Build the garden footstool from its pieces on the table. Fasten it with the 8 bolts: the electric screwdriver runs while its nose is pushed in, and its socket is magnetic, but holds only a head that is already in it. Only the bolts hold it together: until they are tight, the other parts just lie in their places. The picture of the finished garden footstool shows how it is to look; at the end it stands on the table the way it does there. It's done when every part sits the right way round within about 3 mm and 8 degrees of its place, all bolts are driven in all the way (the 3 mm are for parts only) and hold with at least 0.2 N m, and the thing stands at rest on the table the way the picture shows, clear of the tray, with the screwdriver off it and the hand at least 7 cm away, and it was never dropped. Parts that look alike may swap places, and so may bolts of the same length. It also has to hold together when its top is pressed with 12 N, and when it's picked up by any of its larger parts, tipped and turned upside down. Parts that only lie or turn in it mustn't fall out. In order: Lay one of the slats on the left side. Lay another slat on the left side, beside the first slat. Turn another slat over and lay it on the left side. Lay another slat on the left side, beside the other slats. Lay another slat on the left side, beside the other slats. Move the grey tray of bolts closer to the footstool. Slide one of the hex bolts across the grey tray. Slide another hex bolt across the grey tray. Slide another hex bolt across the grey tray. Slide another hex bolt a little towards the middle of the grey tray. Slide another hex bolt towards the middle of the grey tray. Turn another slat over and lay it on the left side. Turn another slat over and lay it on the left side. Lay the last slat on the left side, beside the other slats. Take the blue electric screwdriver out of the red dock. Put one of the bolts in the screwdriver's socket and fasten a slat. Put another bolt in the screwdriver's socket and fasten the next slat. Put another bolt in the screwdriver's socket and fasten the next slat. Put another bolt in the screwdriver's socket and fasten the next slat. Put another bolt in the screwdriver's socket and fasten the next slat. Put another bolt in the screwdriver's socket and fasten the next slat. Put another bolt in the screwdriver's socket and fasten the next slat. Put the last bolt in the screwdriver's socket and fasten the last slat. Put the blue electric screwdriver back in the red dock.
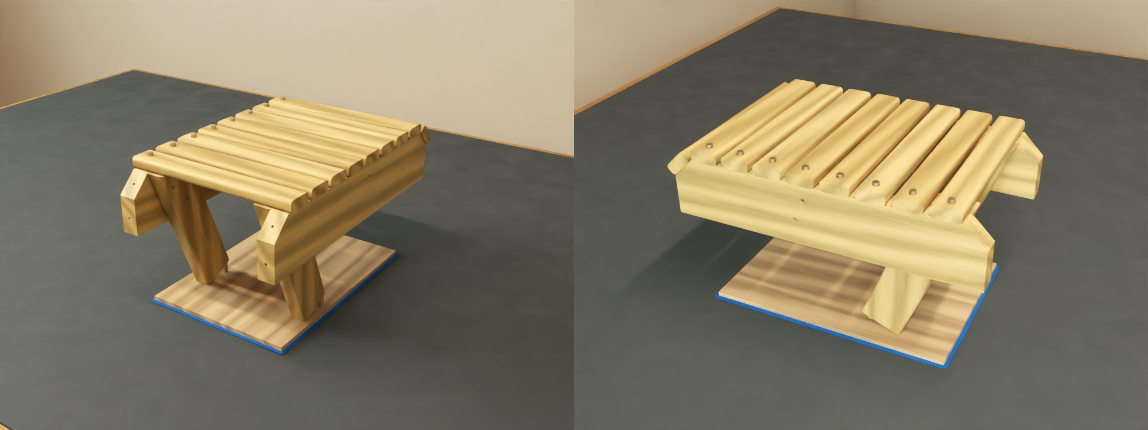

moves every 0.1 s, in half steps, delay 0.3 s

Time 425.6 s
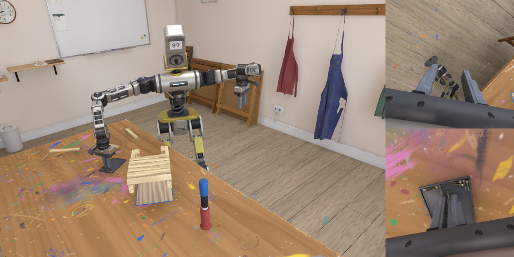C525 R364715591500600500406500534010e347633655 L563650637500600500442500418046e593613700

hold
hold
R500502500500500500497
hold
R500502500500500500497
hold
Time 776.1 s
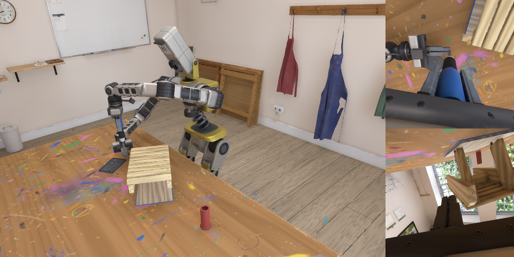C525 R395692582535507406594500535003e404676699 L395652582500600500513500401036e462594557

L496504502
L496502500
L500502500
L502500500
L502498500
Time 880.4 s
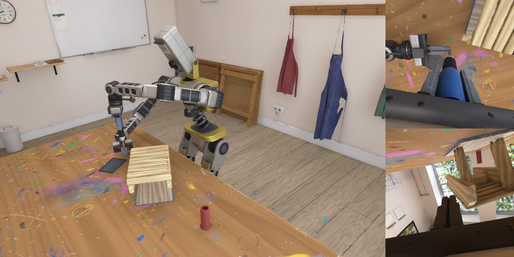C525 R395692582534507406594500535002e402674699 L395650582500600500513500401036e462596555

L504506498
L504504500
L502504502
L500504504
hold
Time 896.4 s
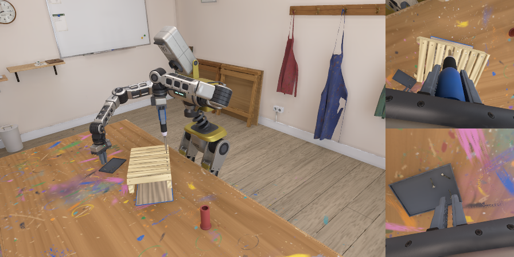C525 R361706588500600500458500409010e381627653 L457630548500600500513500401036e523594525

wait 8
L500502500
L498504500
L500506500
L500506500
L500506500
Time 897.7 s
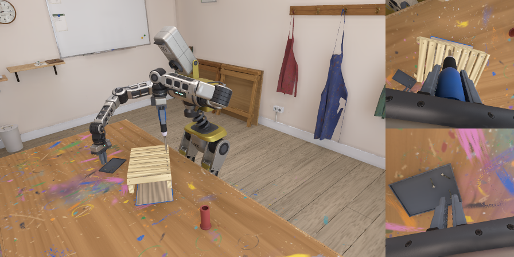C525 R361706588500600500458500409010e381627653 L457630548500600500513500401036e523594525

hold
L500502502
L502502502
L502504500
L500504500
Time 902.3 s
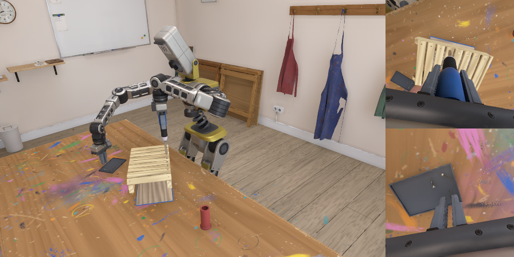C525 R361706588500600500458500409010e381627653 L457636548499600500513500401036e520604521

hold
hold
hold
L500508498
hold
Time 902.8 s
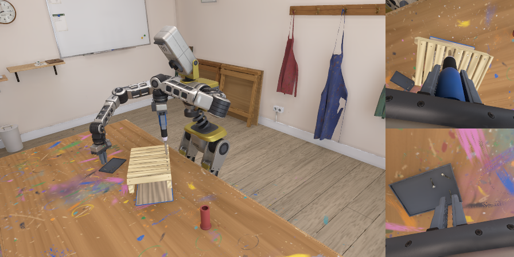C525 R361706588500600500458500409010e381627653 L457637548499600500513500401036e520604521

hold
R500504500
R500508500500498500500
R500516500500496500500
R500524500500496500500 L500508500
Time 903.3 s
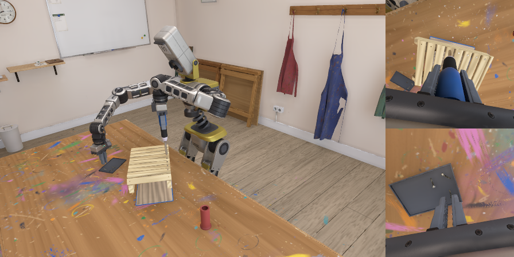C525 R361706588500600500458500409010e381627653 L457637548499600500513500401036e520604521

R500532500500496500500
R500534500500496500500
R500532500500496500500
R500528500 L500508498
R500522500500498500500
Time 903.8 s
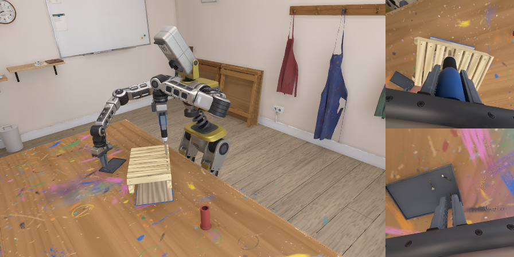C525 R361711588500600500461500408010e382630652 L457637548499600500513500401036e520604521

R498512500
R500506500
L500508498
R500504500500500500497
L500508498
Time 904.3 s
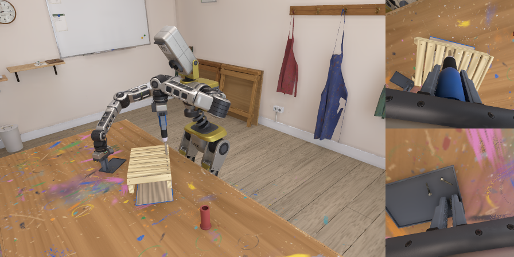C525 R361717588500600500463500407010e383634650 L457637548499600500513500401036e520605521

hold
R500504500502500500497 L500508498
hold
L500508498
hold
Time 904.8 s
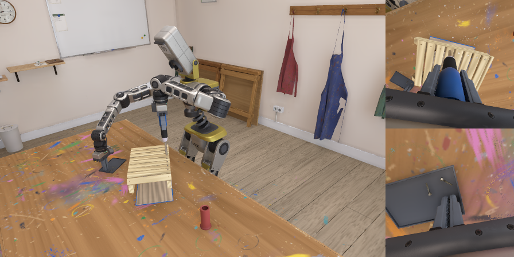C525 R361717588500600500463500407004e383634650 L457637548499600500513500401036e520605521

L500508498
R500504500500500500508
hold
L500508498
hold
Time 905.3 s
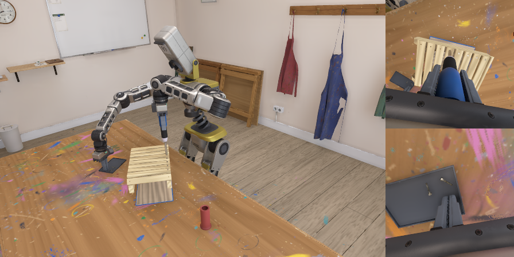C525 R361717588500600501463500407002e383634650 L457638548499600500513500401036e520605521

hold
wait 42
R500498498 L500506498
R500486498498498500500 L500500498
R506468498490486497500 L500492498
R514456499479468493500 L502480500e502478506
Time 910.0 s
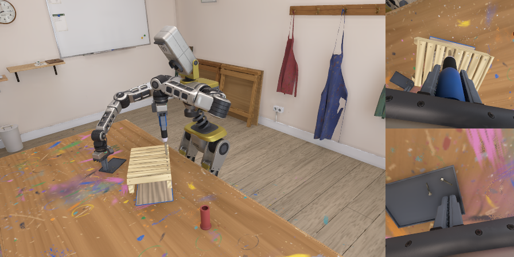C525 R361717588500600500463500407002e383634650 L457638548499600500513500401036e520605521

R524454498468450494500 L492456505e493458511
R530460500460440495500 L477422514e475432522
R532468498454438499500e484498581 L452420529e456418531
R532476498452438503500 L429440541
R532478498450438508500 L413462548e412452536
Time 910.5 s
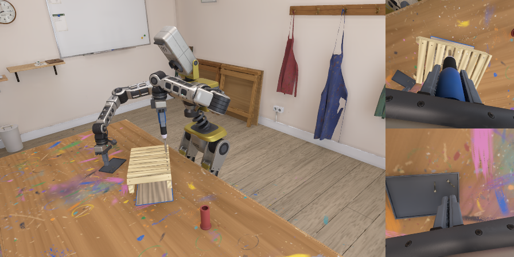C525 R365708587505598483489484402002e379630660 L456631548500600500513500401036e520601522

R534480498449440512500 L405478553
R534480496447444518500 L404490555
R532480498446446524500 L402502557
R532482498444450526500 L404514555
R532482498444452530500 L406524555
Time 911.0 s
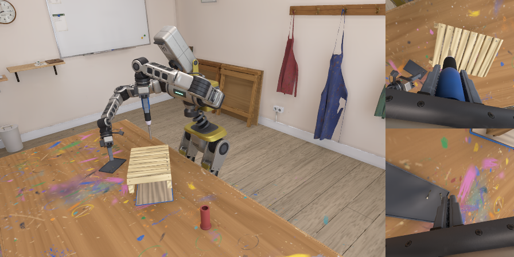C525 R374701587519583448543445428002e377633681 L435619560500600500513500401036e501585532

R534482498442456534500 L409534553
R534484498440462536500 L411542548
R534486498439466538500 L421552544
R532484498437470543500 L432562537
R534484496439476544500 L452568525
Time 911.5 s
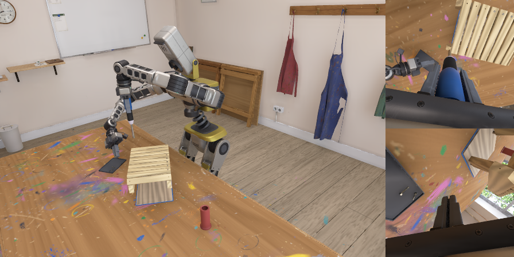C525 R382696586529556422579440487002e381644696 L410625575500600500513500401036e477585546

R535486491441480542500 L471564514
R533490490447486538500 L488552503e492518501
R527492488456492533500 L496534500
R519494487468496524500 L500516500
R513496485483498513500 L500506500
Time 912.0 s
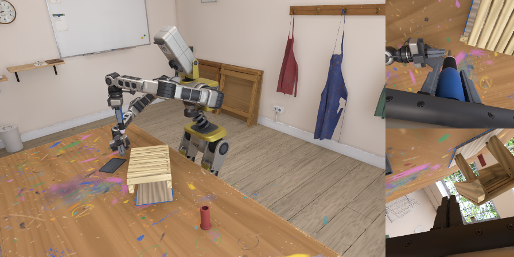C525 R391692585534520408593479530002e394664702 L396641582500600500513500401036e463593555

R509498487492500505500
R506500494498500502500
hold
R500500500
hold
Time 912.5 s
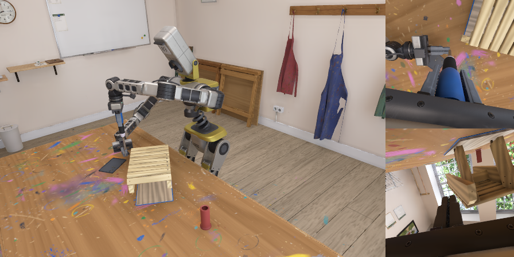C525 R395691582535506406594500535002e402674699 L396645582500600500513500401036e463595555

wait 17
L498500500
L496504498
L494512498
L496514500
L498512500
L500510500
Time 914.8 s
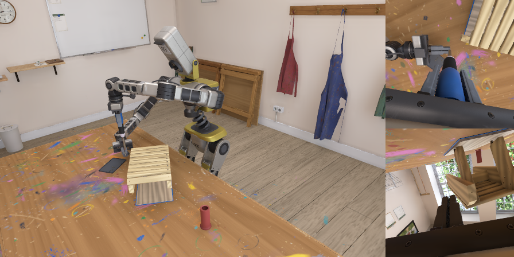C525 R395691582535506406594500535002e402674699 L396645582500600500513500401036e462595555

L500510500
L498510500
R500498500 L498508500
L500510500
L500514498
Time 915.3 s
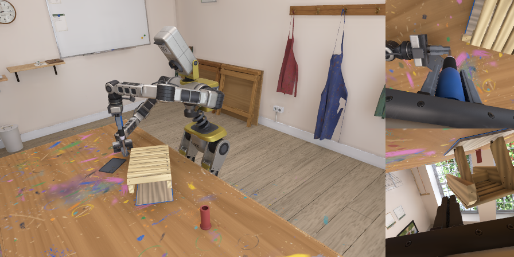C525 R395691582534506406594500535002e402674699 L395649582500600500513500401036e462597555

L500514498
R500494500498500500508 L500510498
L504506498
L504506500
L504506502
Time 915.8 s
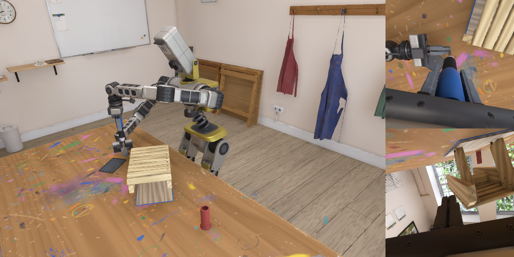C525 R395692582534507406594500535002e402674699 L395651582500600501513501401036e462598555

L502504504
L500504504
L498504502
hold
L500502500
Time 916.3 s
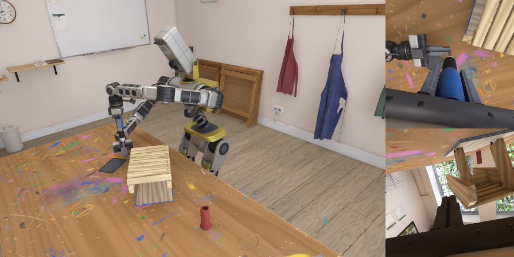C525 R395691582534507406594500535003e402674699 L395651582499600500513500401036e462598554

L502500498
L502498498
R500498500498498500508 L502498500
hold
hold
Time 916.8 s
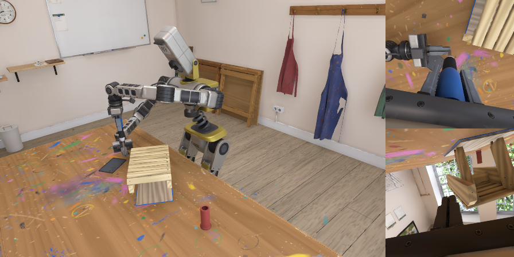C525 R395691582534507406594500534002e402674699 L395651582500600500513500401036e462598555

hold
hold
hold
hold
hold
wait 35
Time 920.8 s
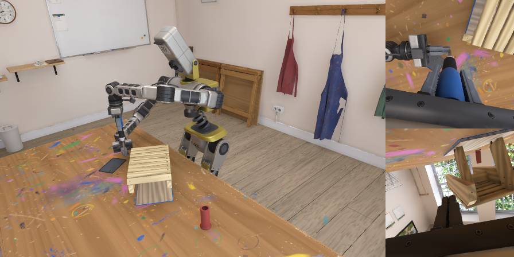C525 R395691582535506407594500535002e402674699 L395651582499600500513500401036e462598555

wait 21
R500500500500500500514
R500500500500500500508
R502500500500500500497
hold
R500500500500502500497
hold
R500500502 L500496500
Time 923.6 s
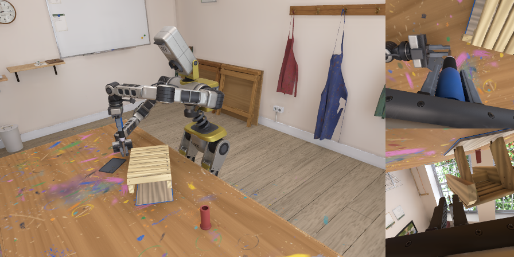C525 R395691582535506407594500535013e402674699 L395651582500600500513500401036e462598555

R497500508504500498500 L500488500
R491500519508500493500 L500474498
R484504523523502482500 L504448498
R481504521540506469500 L508424497
R479504518553512462500 L520410493
